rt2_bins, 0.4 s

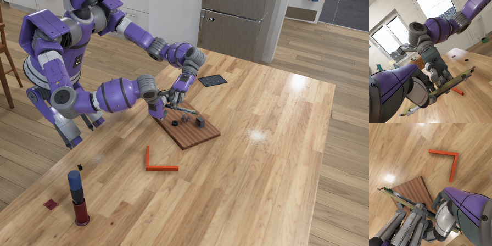R 566 -75 944, 0 94 -34, 0 -34 -94, 19, tips 17 23 106, 17 71 108, 6 43 74, -10 40 66. L 600 -80 958, 0 -28 -96, -6 96 -28, 4, tips 15 -35 124, 23 -54 125, 7 -54 126, -10 -43 55. Base. Camera 1045 -1067 1717, -29 73 -62, 90 42 8

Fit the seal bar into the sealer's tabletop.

0 129 100 138 126 126 131 204 128 128 128 128 128 128 128 128 128 128 128 128 128 128 128 132 128 128 255 128 128 128 128 128 128 128 128 128 128 128 128 128 128 128
